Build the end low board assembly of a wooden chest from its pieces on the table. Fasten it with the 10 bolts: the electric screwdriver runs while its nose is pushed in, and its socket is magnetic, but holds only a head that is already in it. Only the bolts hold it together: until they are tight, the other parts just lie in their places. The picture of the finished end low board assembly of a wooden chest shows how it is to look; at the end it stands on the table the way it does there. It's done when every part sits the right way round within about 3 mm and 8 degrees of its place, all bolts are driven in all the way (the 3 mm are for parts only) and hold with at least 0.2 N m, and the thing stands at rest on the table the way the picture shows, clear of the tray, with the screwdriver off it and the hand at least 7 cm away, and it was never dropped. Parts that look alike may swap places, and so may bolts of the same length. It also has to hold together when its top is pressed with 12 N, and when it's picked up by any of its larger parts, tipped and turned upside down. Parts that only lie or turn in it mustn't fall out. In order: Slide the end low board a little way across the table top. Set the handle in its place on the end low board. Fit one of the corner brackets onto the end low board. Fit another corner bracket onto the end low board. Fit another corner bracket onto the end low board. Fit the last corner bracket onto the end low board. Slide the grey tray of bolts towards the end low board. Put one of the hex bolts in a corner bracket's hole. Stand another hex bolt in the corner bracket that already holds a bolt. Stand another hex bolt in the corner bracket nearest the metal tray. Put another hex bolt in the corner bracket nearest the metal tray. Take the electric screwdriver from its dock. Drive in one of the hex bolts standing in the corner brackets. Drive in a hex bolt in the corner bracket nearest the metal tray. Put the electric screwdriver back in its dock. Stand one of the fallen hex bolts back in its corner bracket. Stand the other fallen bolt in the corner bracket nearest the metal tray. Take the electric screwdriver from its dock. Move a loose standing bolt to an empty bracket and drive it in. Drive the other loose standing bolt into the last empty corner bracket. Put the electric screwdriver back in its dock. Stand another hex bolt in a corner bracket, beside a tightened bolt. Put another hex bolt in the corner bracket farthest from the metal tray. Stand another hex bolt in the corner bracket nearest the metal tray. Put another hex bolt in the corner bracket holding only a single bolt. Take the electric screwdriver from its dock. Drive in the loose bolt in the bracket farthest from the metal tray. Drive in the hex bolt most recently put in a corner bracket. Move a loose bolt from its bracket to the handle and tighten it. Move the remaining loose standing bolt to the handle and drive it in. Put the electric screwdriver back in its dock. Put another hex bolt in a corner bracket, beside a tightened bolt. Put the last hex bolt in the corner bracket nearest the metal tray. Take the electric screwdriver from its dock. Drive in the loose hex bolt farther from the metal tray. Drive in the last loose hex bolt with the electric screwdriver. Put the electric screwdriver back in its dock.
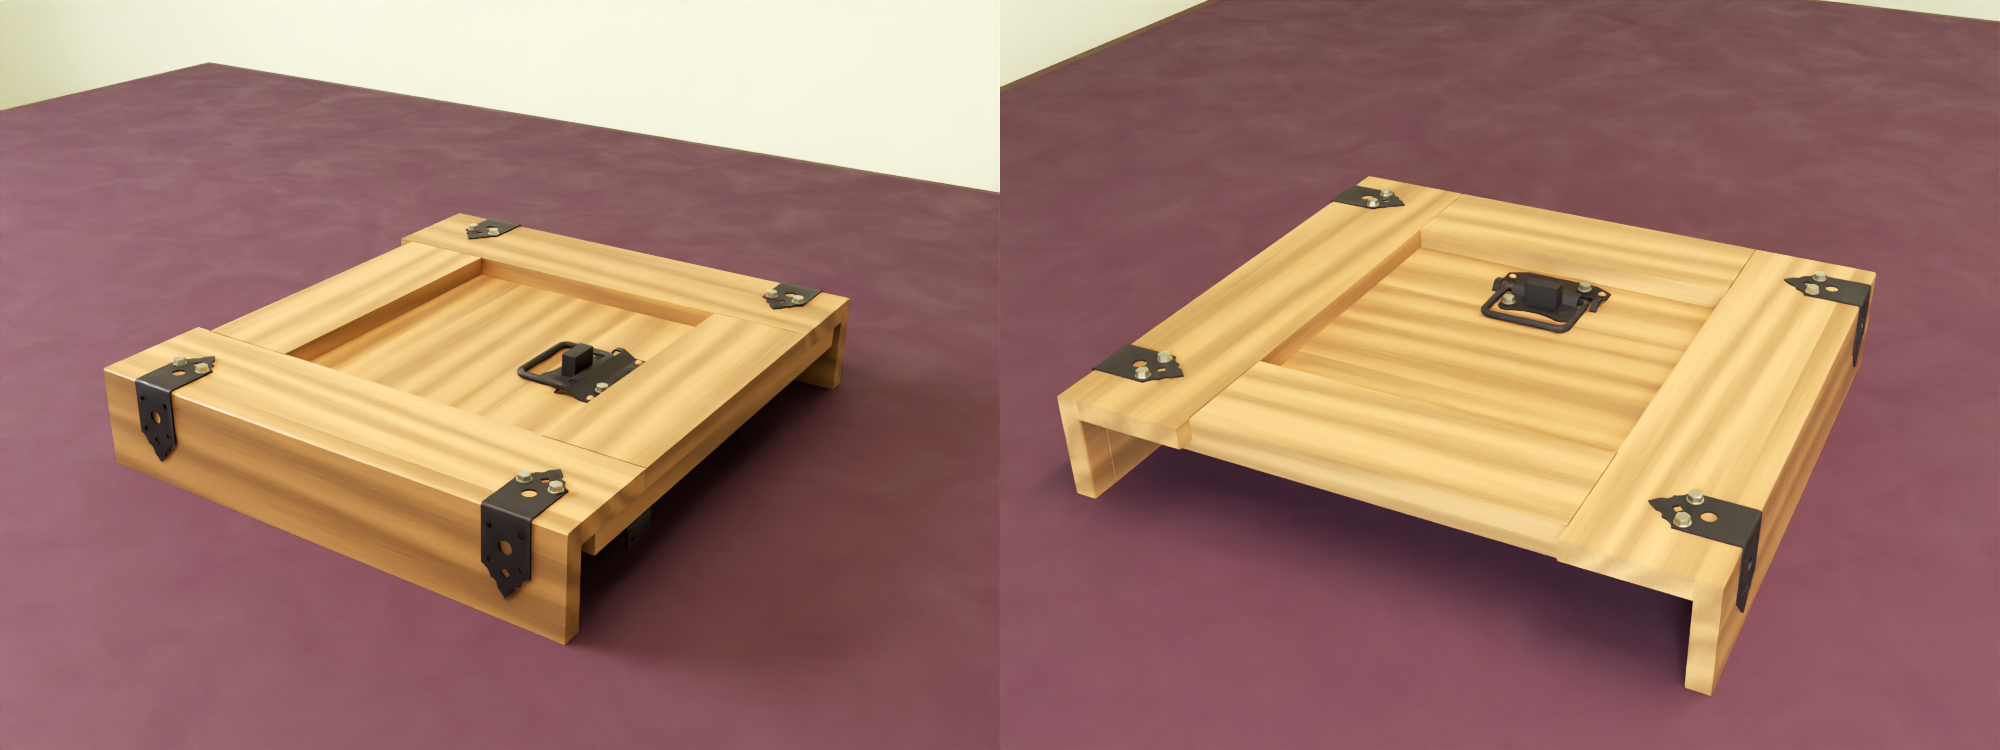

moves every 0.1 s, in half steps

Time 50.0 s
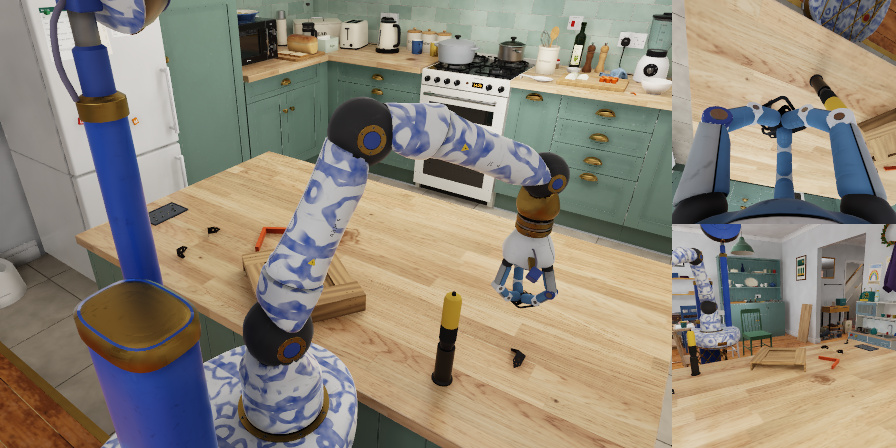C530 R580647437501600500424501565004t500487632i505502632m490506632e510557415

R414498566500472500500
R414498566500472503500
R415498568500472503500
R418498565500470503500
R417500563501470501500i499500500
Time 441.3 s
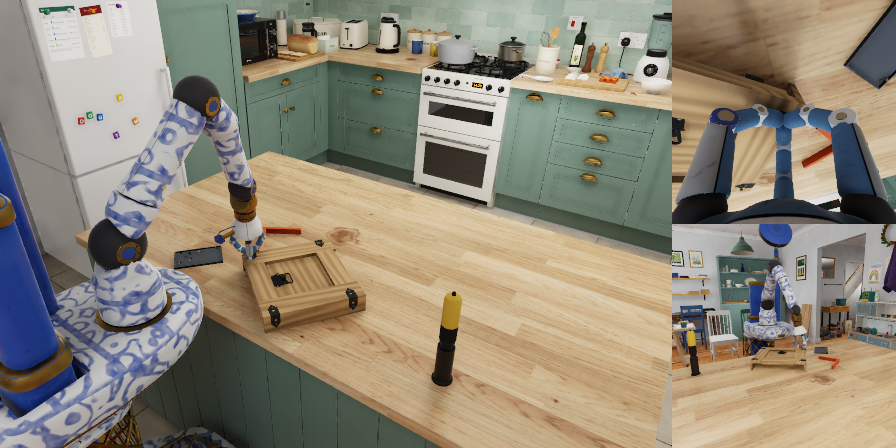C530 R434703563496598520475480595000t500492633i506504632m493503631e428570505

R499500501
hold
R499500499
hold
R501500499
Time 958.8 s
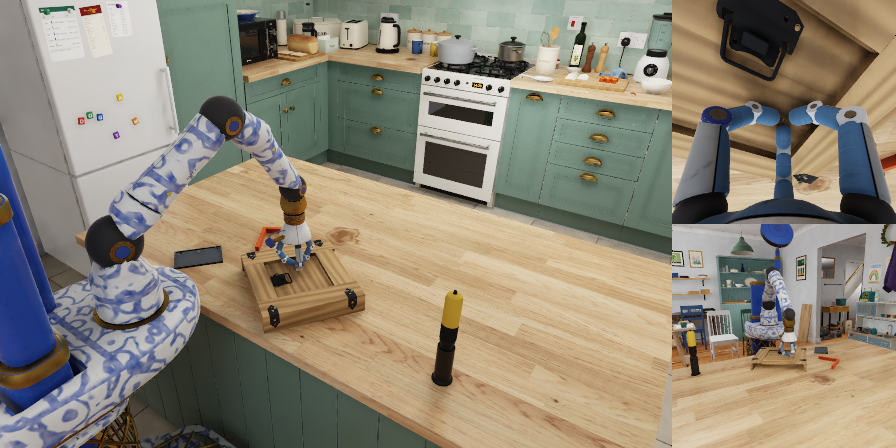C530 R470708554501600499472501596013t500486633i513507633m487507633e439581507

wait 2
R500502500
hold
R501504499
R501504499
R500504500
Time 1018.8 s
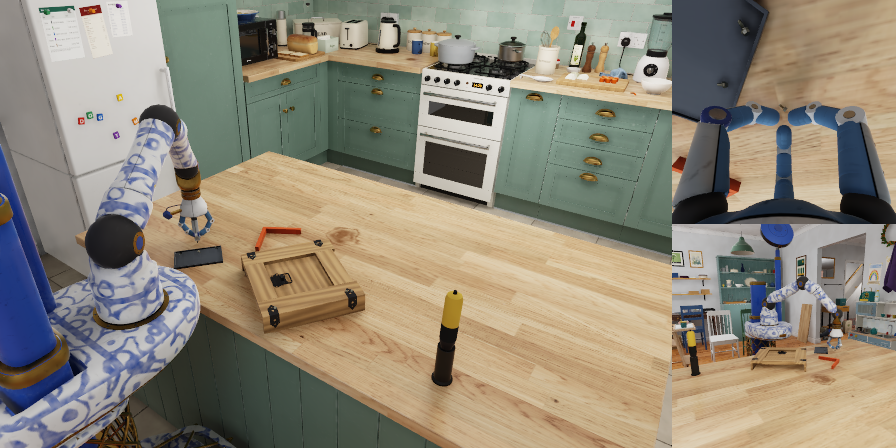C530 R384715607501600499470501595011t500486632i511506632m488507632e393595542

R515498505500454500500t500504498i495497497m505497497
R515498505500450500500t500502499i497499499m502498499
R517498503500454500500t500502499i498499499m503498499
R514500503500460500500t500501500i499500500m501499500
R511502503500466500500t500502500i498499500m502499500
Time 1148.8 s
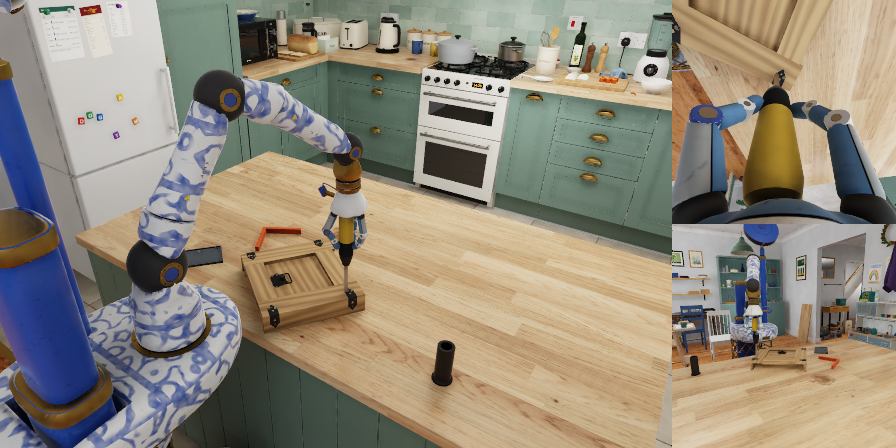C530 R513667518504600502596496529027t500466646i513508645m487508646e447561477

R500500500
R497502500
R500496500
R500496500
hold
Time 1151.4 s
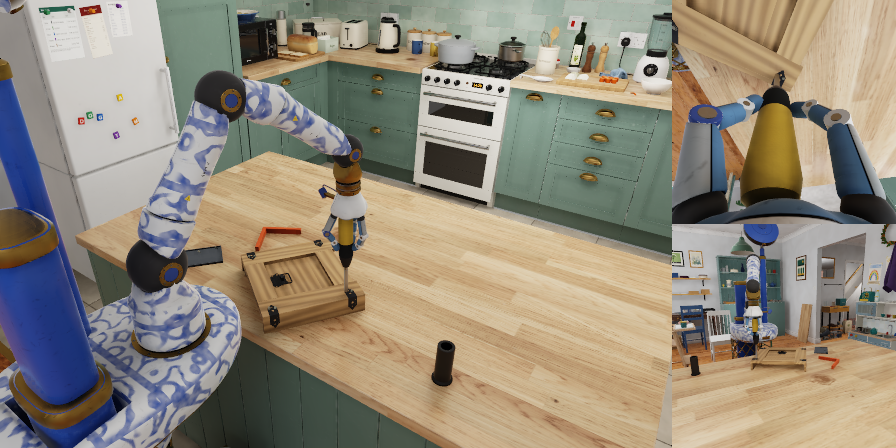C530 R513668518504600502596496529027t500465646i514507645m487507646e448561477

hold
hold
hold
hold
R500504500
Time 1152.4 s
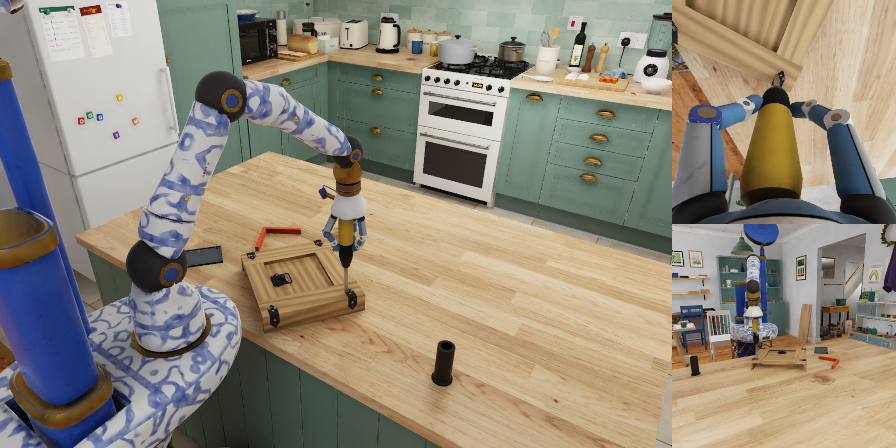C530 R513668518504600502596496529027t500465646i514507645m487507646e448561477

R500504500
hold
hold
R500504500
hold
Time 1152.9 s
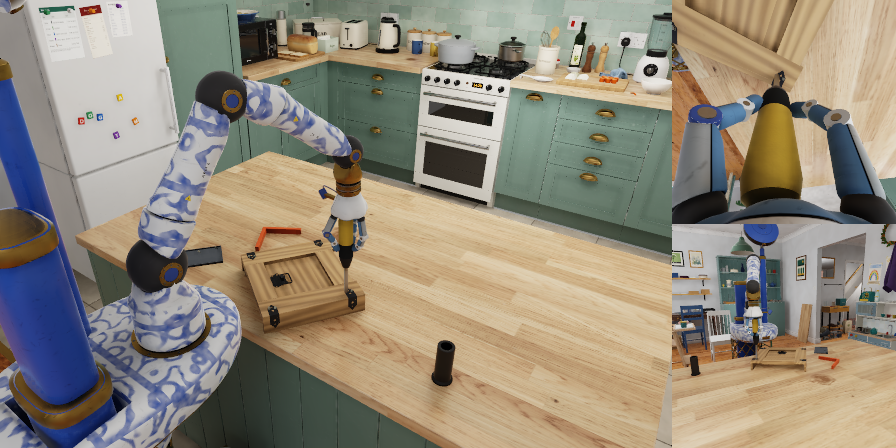C530 R513668518504600502596496529027t500465646i513507645m487507646e448562477

hold
R500504500i475476476
hold
hold
R499504501
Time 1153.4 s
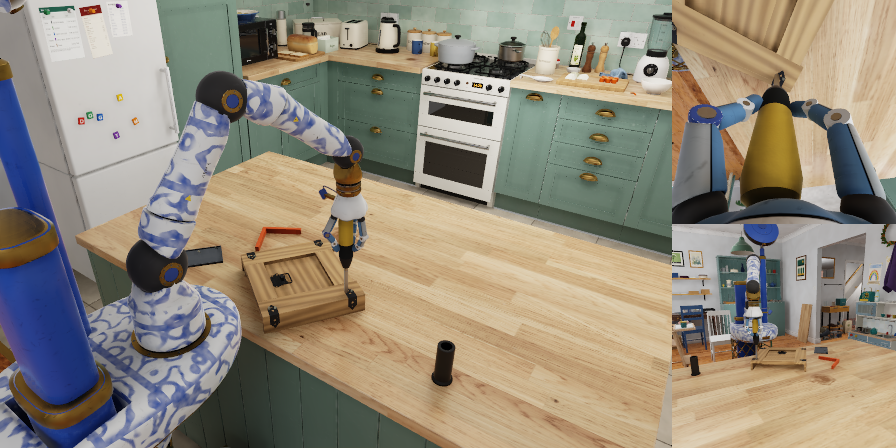C530 R513669518504600502596496529027t500465646i514506645m488507646e448562477

Rm524473476
R499504501i469481475m519471477
Rm518470478
Ri470480476
Ri470480476
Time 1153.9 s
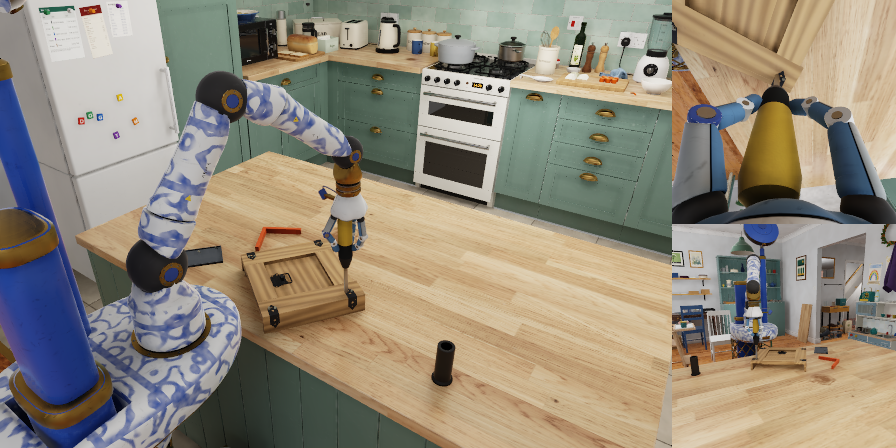C530 R513669518504600502595496529027t500464646i516504645m490507646e448562477

R500502500m520471477
R500496500
R501490499
R501488499i470481476
R500484500
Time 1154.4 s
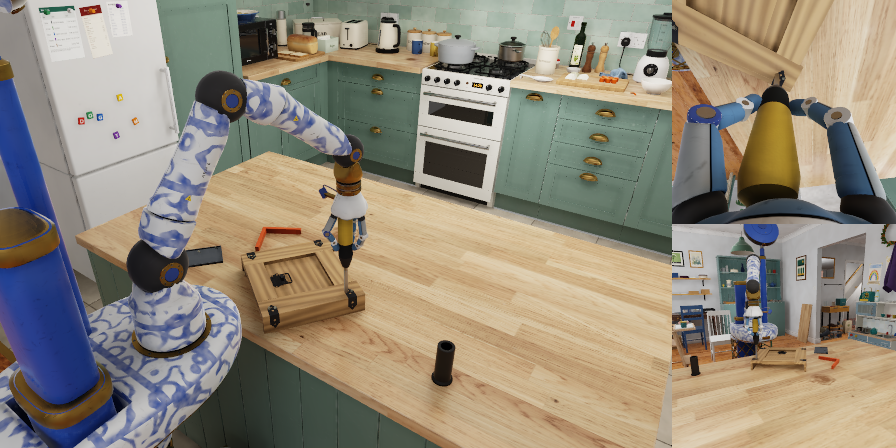C530 R513668518503600502596496529027t500464646i516505645m489507646e448561477

R500478500m520471476
R500478500
R501478499
R501480499m522472475
hold
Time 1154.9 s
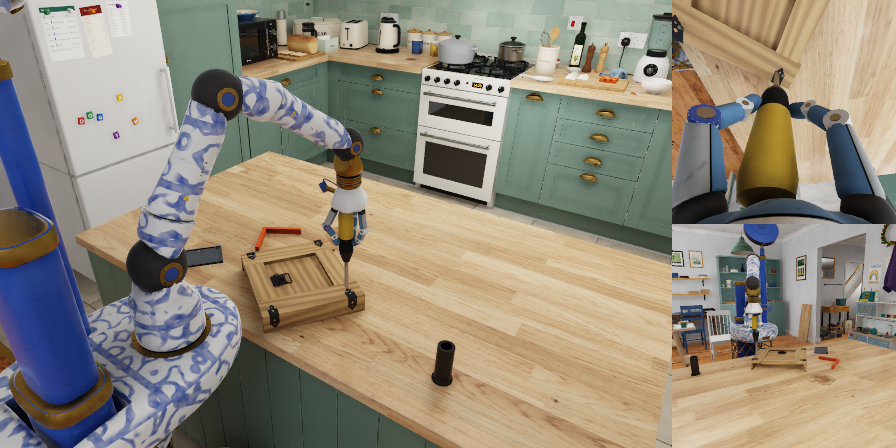C530 R513663518504600502596496529027t500464646i512506645m486505647e447560476

Ri475479477m525473475
hold
hold
hold
R492498497i476478477
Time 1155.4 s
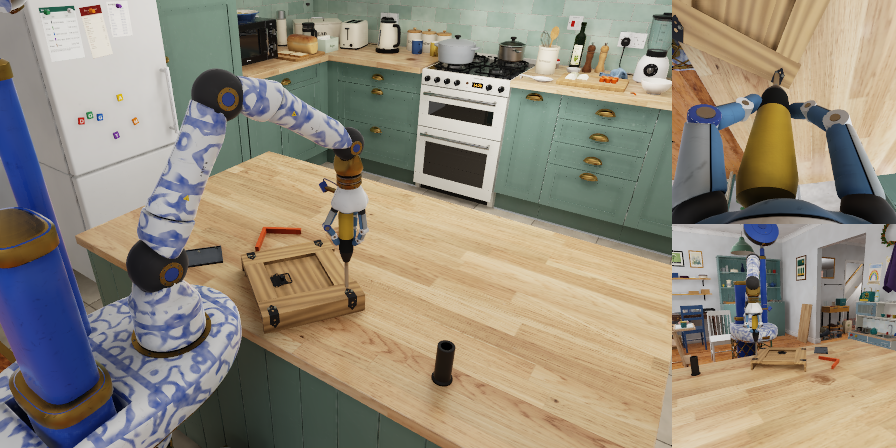C530 R513664518504600502596496529027t500464646i512506645m486505647e447560476

R471498489
R449498477
R429496468i476478478
R417494463m525474475
R410494461
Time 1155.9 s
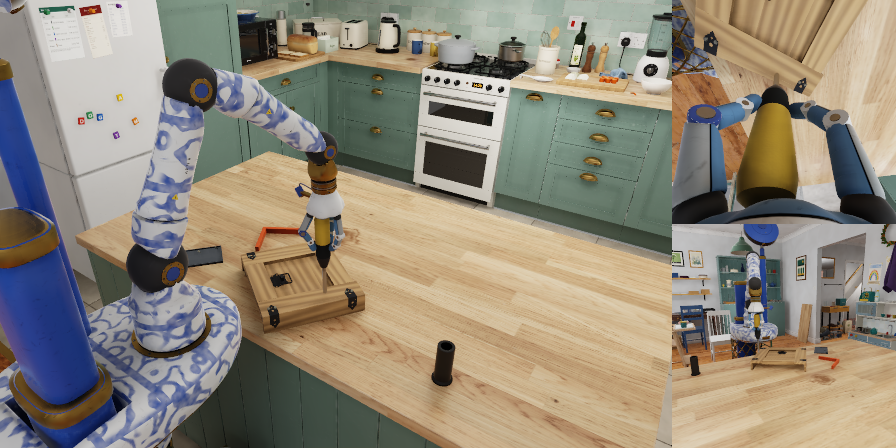C530 R497664511504600502596495529027t500464646i512506645m486505647e437554468

R407496461
R408500462i477477478
R412500464
R418498464
R425496466
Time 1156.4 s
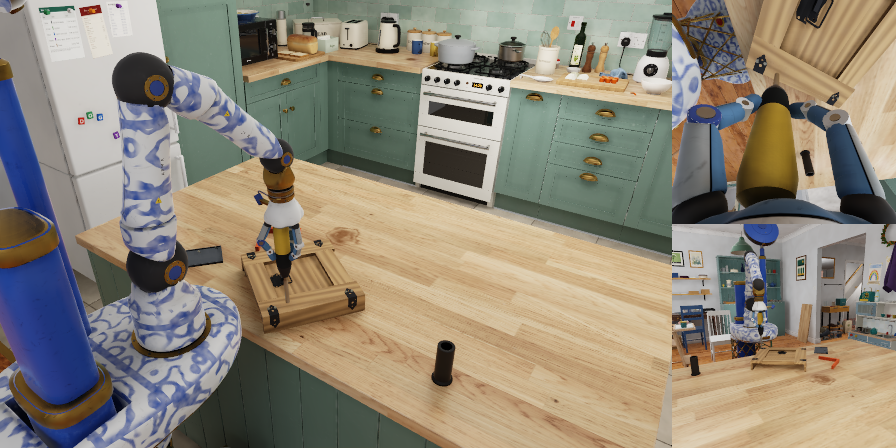C530 R475664502505600502596495529027t500464646i512506645m486505646e422549454

R439496472
R458498481
R479498492
Ri478477478
Rt500537482
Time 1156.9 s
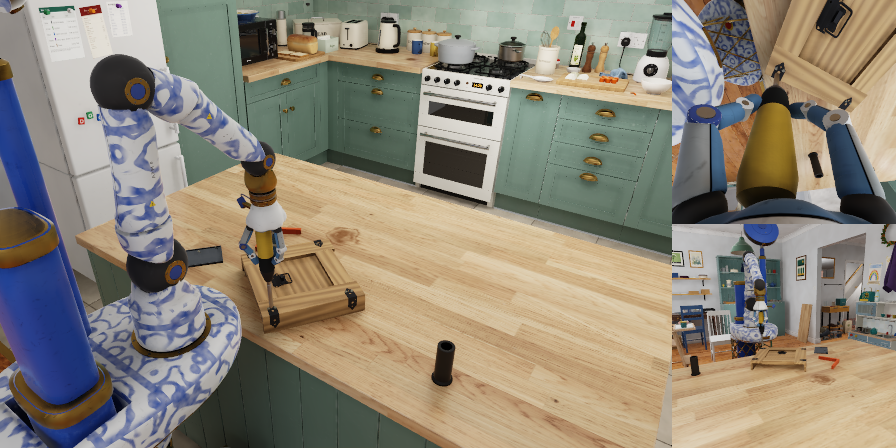C530 R466664498504600502595496529027t500464646i512506645m486505646e416548446

hold
hold
Ri478476479
Rm525475476
hold
hold
Ri478476479
hold
Ri479476479
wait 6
Ri479475479
hold
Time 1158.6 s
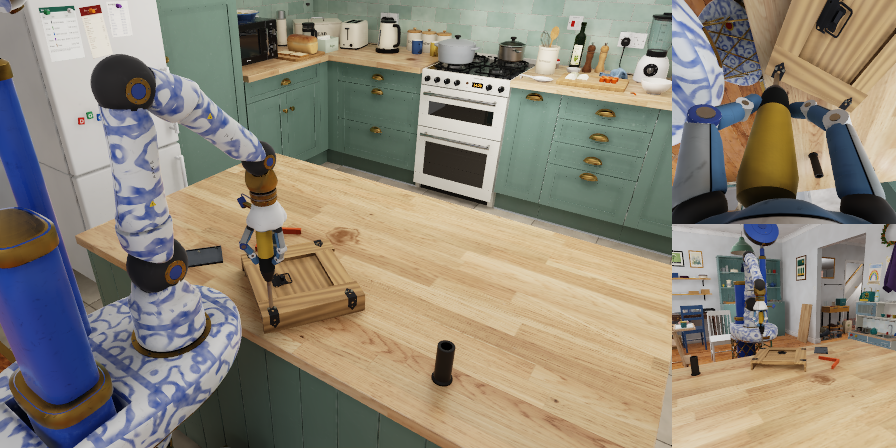C530 R466664498504600502596496529027t500464646i513506645m486505646e417548447

hold
Ri480475479
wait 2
B500503500
B500510500
B500519500
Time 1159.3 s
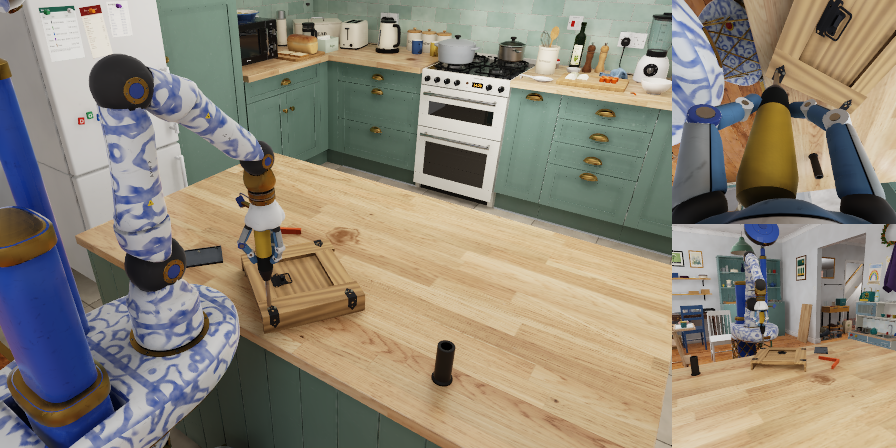C530 R464664499504600502596496529027t500464646i513506645m486505646e415548448

Ri480476480 B500528499
B500536499
B500542499
B500546500
B500548500
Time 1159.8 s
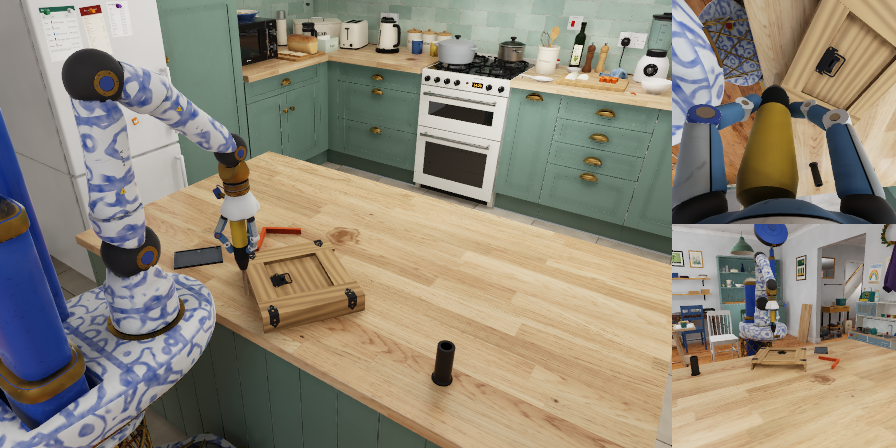C530 R446664511504600502596496529027t500464646i513506645m486505646e399548459

B500547499
B500544499
B500539499
Rm525475476 B500532499
B500524500
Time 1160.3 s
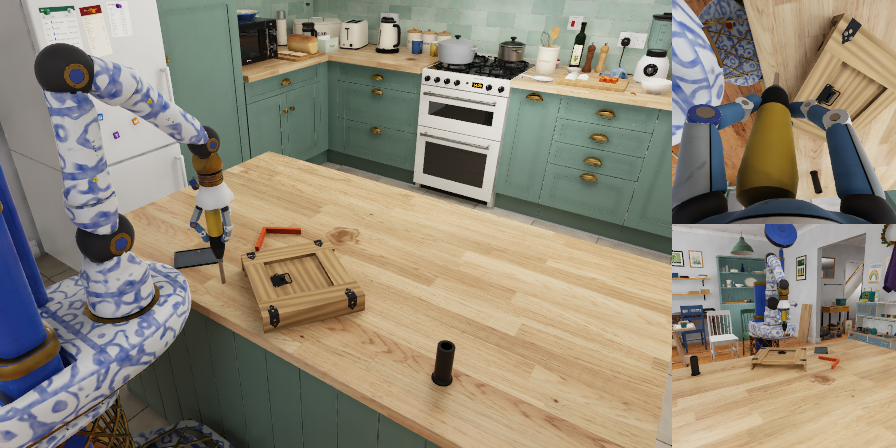C530 R430664523504600502596496529027t500464646i513506645m486505646e382548472

B500515500
hold
hold
hold
hold
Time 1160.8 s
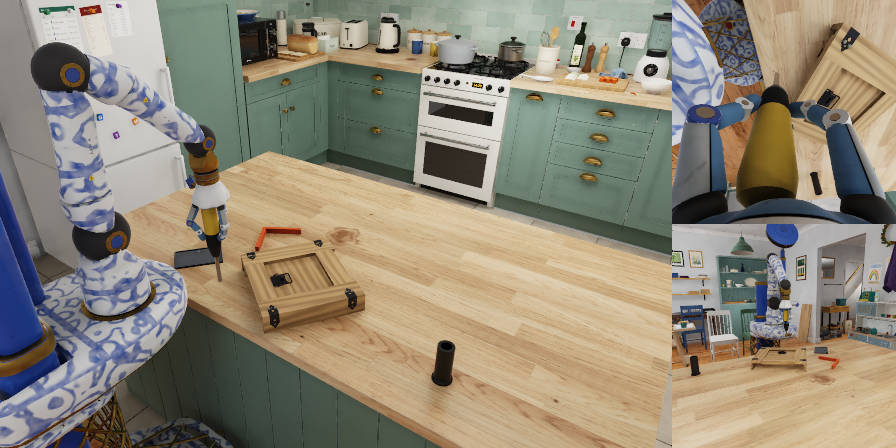C530 R428664525504600502596496529027t500464646i513506645m486505646e379548474

hold
hold
hold
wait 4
R503498497
R519498485
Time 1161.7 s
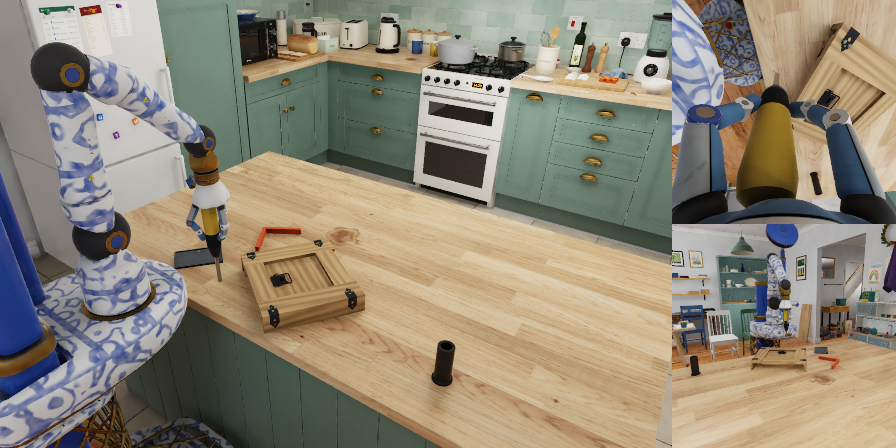C530 R428664525504600502596496529027t500464646i513506645m486505646e379548474

R538498473
R557496461
R568496453i481476481
R572496449
R574494447
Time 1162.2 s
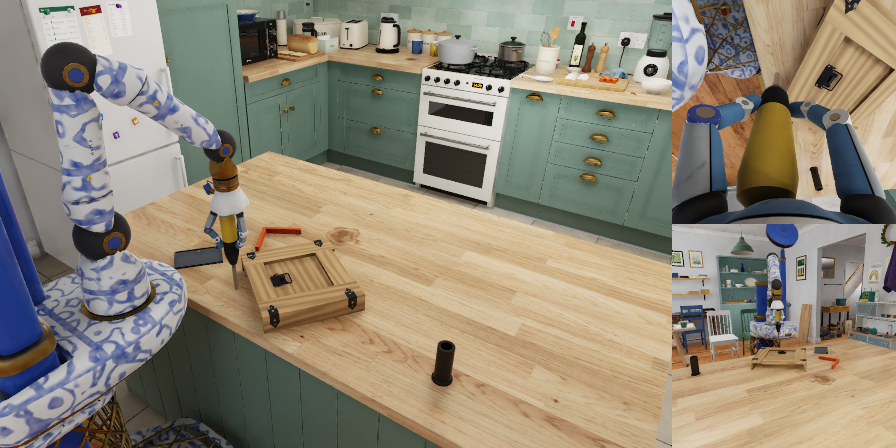C530 R441664515503600502596496529027t500464646i513506645m486505646e383549476

R572494449
R570496449
R568498450
R561496457
R549496465
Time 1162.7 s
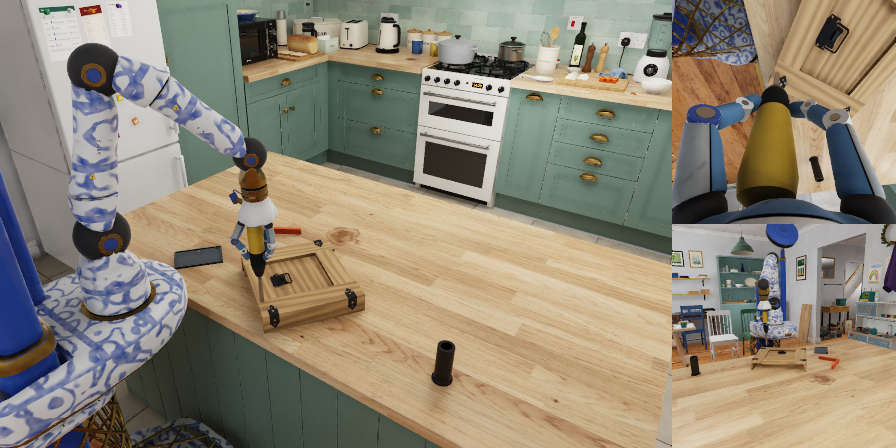C530 R461664501503600502596497529027t500464646i513506645m487505646e392550481

R535498473
R517498486
hold
hold
hold
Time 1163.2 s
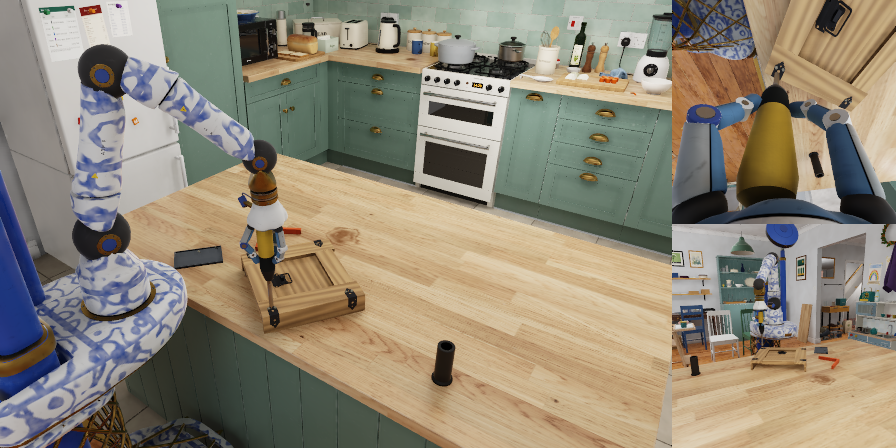C530 R466663497504600502596496529027t500464646i513506645m487505646e395551483

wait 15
Rm525476476
hold
hold
hold
hold
hold
hold
hold
hold
R499498493504500502500
R496502484511500500500
R495502477517500501500
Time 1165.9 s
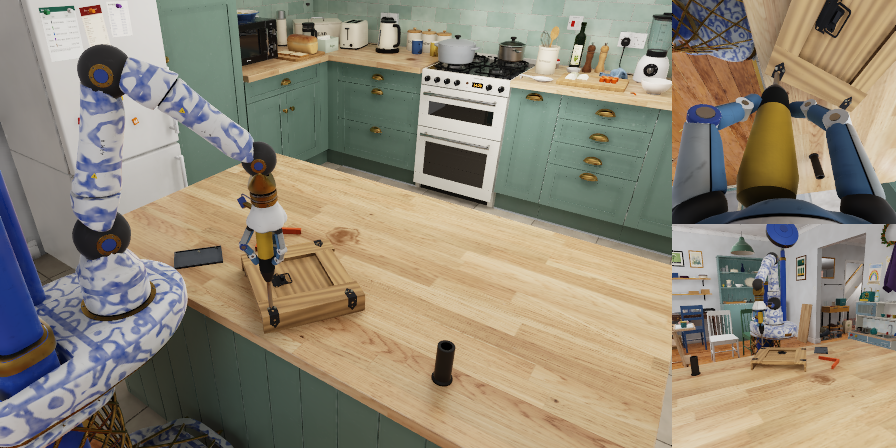C530 R466664497503600504596496529027t500464646i513506645m487505646e395551482

R495500474520500501500
R494502476518500502500
R495502477518502502500
R495504480515502502500
R496504484514500500500
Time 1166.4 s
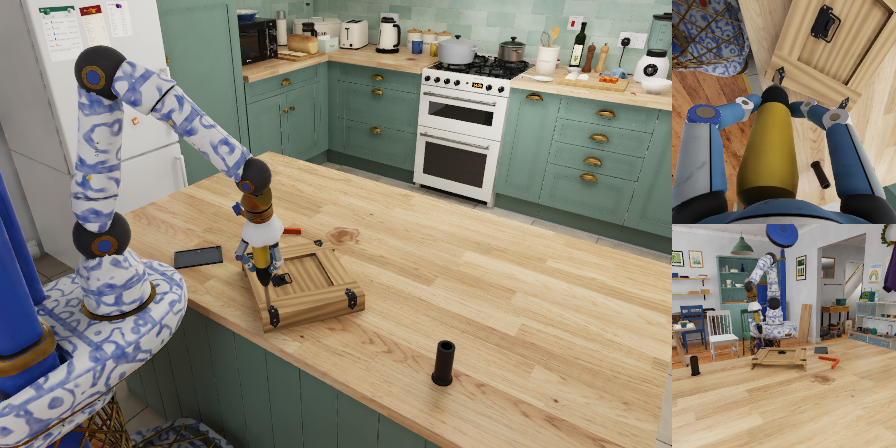C530 R464665491503597522596491526027t500464646i513506645m487505646e395551478

R499504490
R499504496503500500500t500538481
R500504500
hold
R500498500
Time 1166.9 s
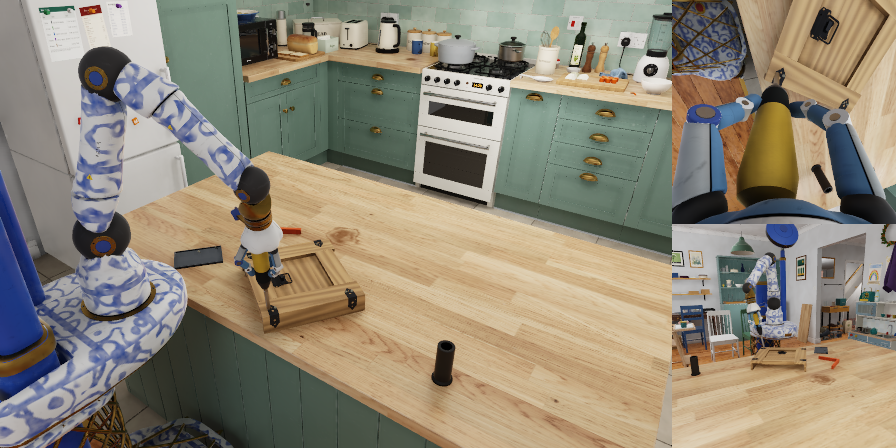C530 R464666490503597526596490526027t500464646i513506645m487505646e397551478

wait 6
R500498500
R500500500
hold
R500500500
R499500501
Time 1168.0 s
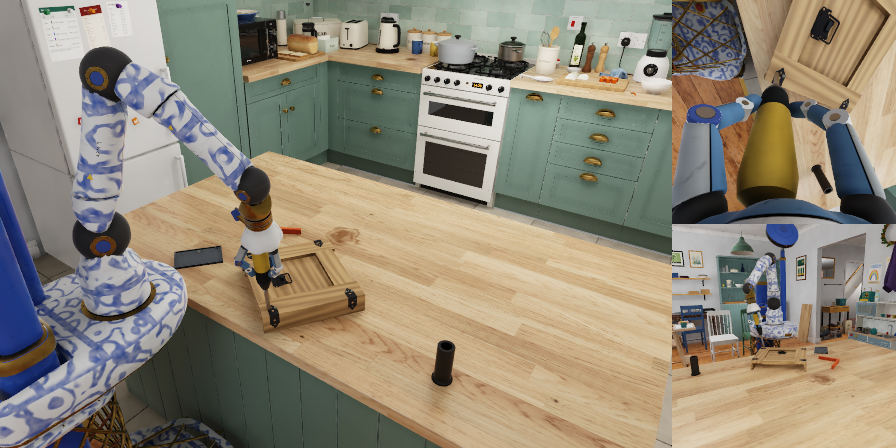C530 R464667490503597526596490526027t500464646i513506645m487505646e397551478

R499500501
R500500500
R499502499
hold
R500496500i481476482m526476476
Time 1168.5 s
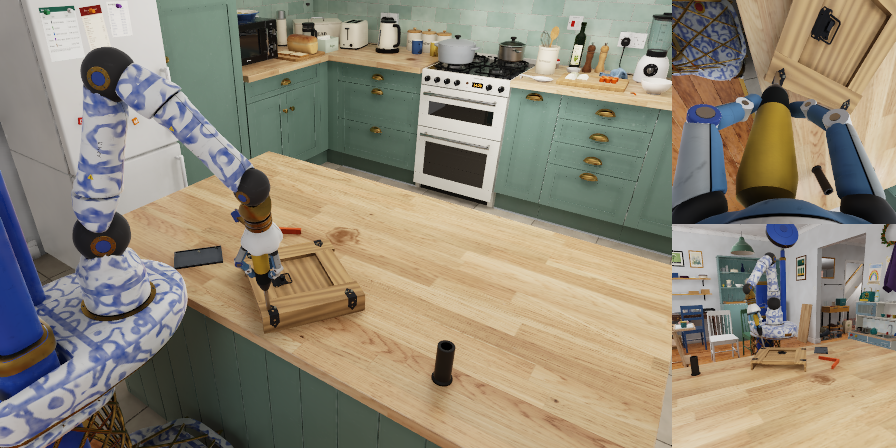C530 R464668490503597526596490526027t500464646i513506645m487505646e398551479

hold
R500498500
Ri481476481
Rm525475476
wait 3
R499498501500488497500
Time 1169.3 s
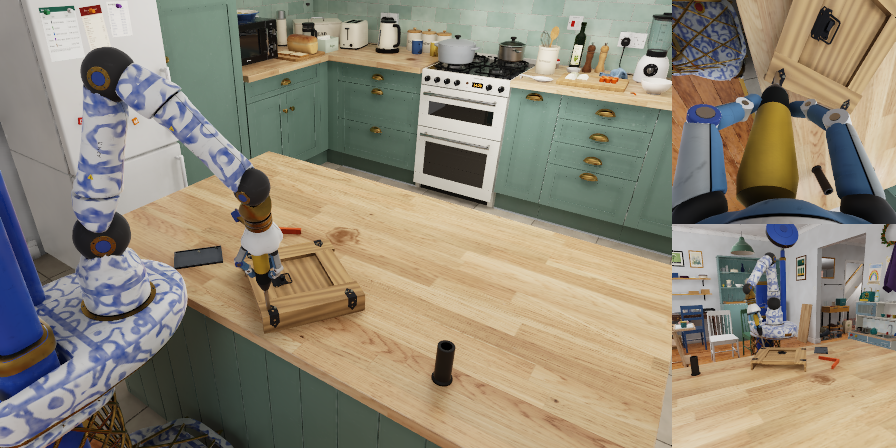C530 R464668491503597526596490526027t500464646i514506645m487505646e398551479

R497498503502472493500
R497498503500464492500
R497498503500464492500
R497498503500462492500
R497498503502462490500
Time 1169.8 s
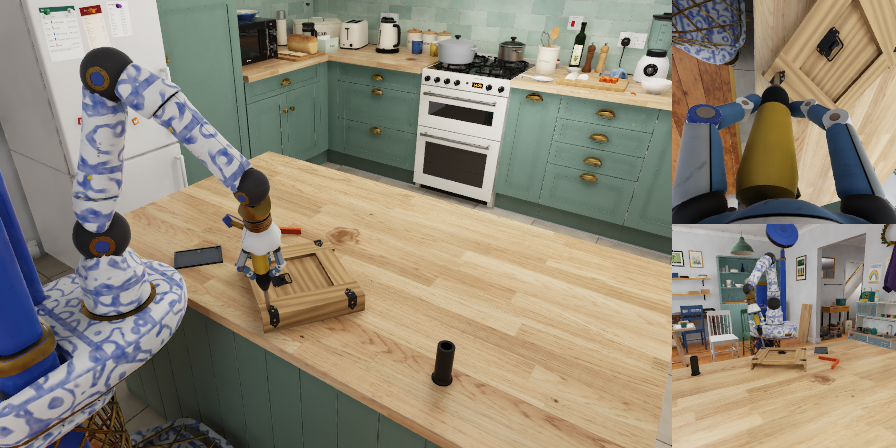C530 R463667492502596527582483554027t500464646i514506645m487505646e398551478

R499498501502464490500
R497498503500464492500
R497498503500464492500
R497498503500462492500
R496498501502462490500
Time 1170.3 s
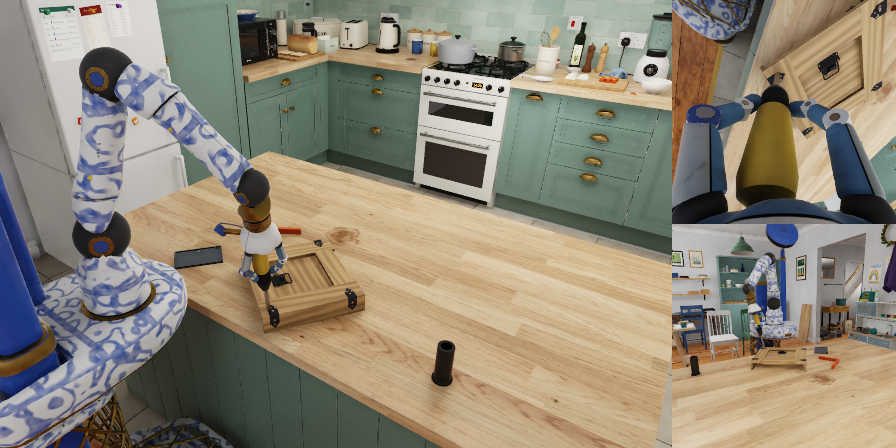C530 R461667494501596529557476578027t500464646i514506645m487505646e398551478

R496498501502464490500
R496498501500464492500
R497498503499464490500
R499498501500464492500
R497498500500462492500
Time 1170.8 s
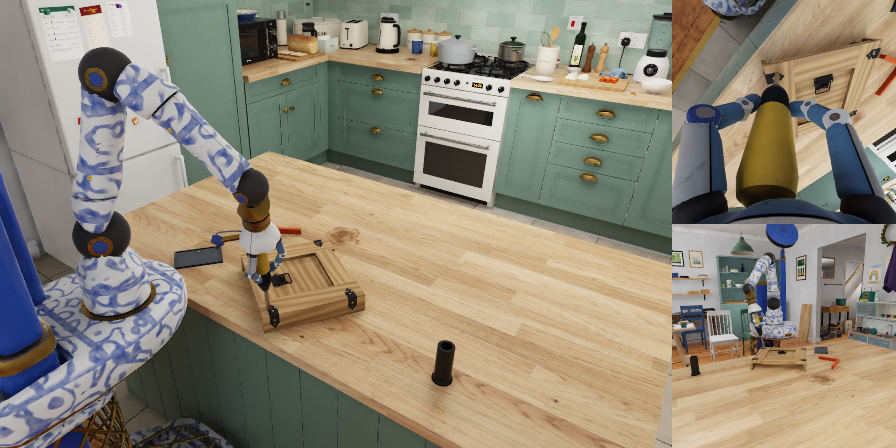C530 R459667495500596529525471592027t500463646i514505645m487505646e398551477

R497500500502462490500
R494498500502464490500
R497498500500476494500
hold
R500498500500498500500
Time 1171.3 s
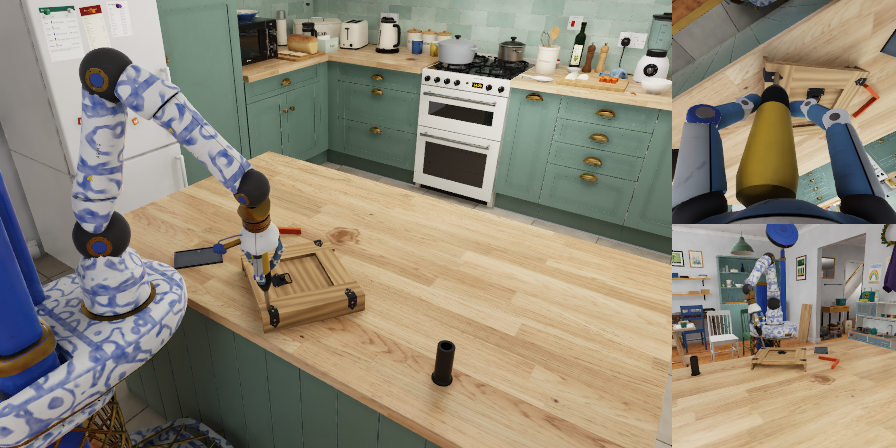C530 R457666495499595530500470595027t500463646i514505645m487505646e398551477

Rm524476477
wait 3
R499498501
R498498504497500500500
R500498506
R500498506496500501500
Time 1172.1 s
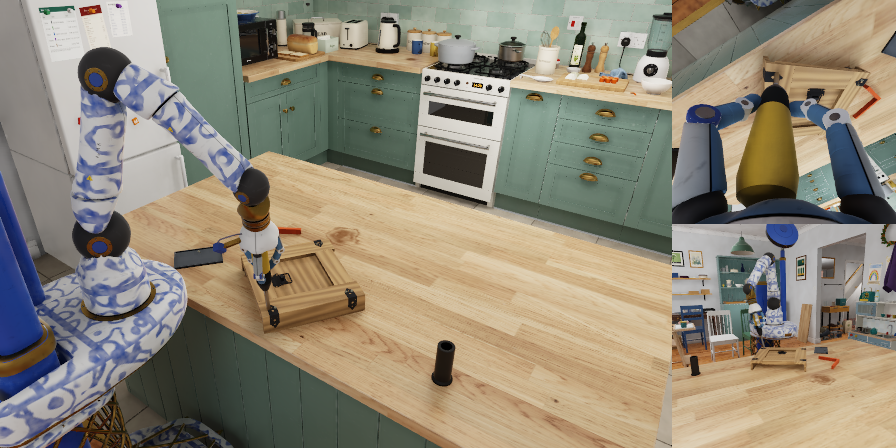C530 R457666495500596529499471596027t500463646i514505645m487505646e397551477

R498498504496500501500
R500498506497500500500
R498498504497500500500
R498498504497500500500
R500498506497500500500
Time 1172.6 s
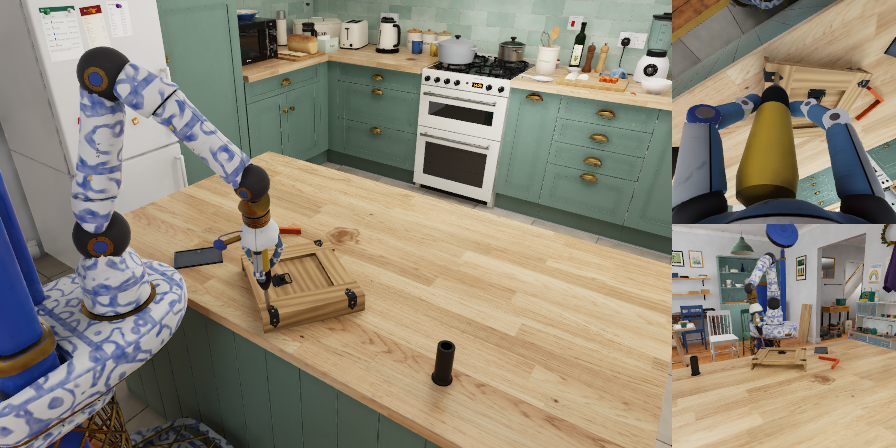C530 R457666496500597526499474597027t500463646i514505645m487505646e397551477

R500498506497500500500
R500496506496500501500
R500498506
R500498506497500500500i480476481
R498496504497500500500
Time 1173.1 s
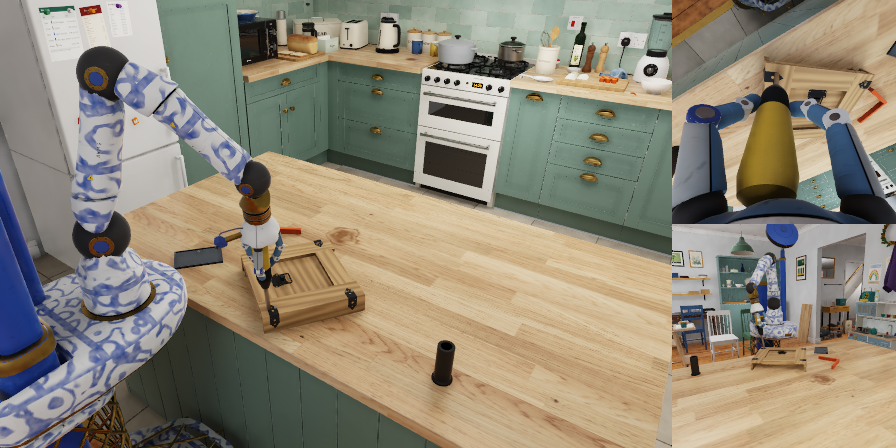C530 R457666497500597523499477597027t500463646i514505645m487505646e396551478

R498498504497500500500
R498498504497500500500
R500498506497500500500
R500496506497500500500
R500498506497500500500
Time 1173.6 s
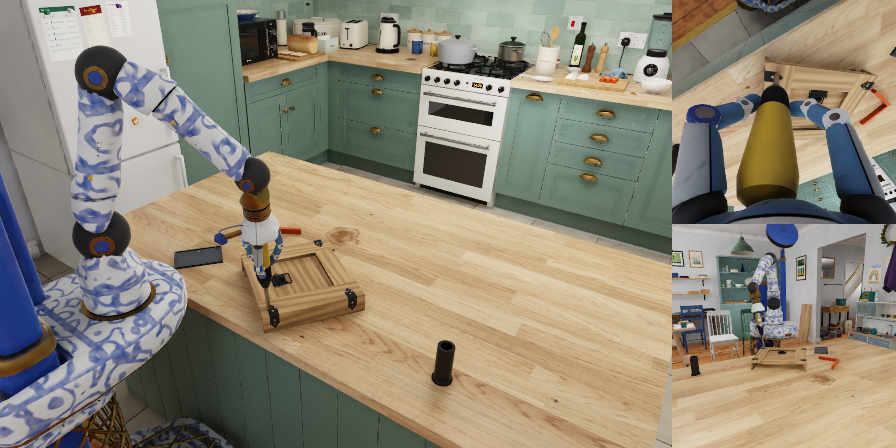C530 R457666498500598520499480598027t500463646i514505646m487505646e395551478

R498498504497500500500
R498498504497500500500
R500498506497500500500
R500496506496500501500
R500498506
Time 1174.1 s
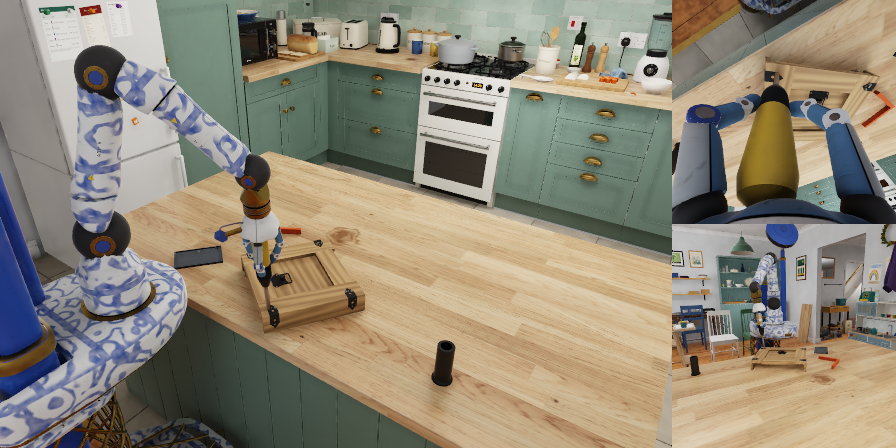C530 R457666500500599517499483599027t500463646i514505646m487505646e395551479

R500498506497500500500
R498498504497500500500
R500498506497500500500
R500498506497500500500
R500496506497500500500i480476480m523476478
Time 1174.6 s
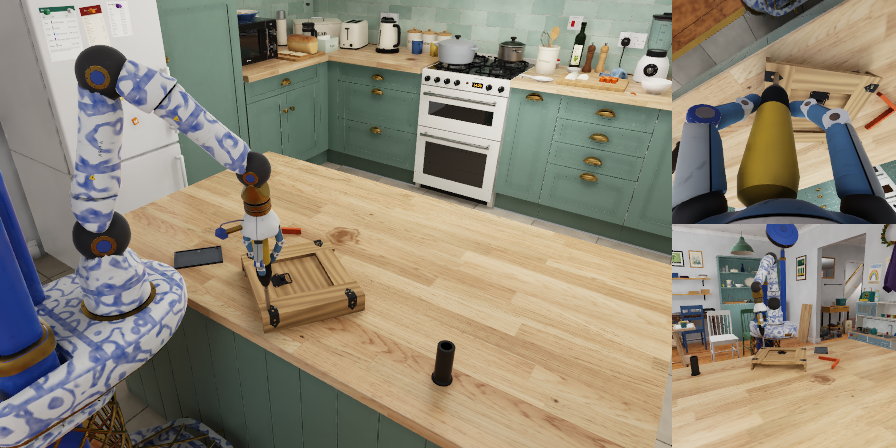C530 R457666501500599514499486599027t500463646i514505646m487505646e395551480

R500498506497500500500
R500498506497500500500
R498498504497500500500
R498498504497500500500
R500498506497500500500
